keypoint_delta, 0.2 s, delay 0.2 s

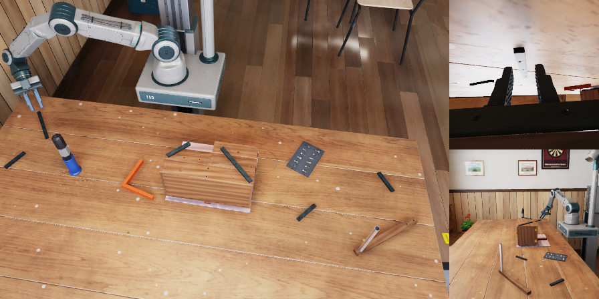R -796 1140 1089, 36 67 -65, 88 0 48, 28. Base. Camera 1937, 0 80 60, 100 0 0

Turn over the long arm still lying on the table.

R496522497504500504496499499
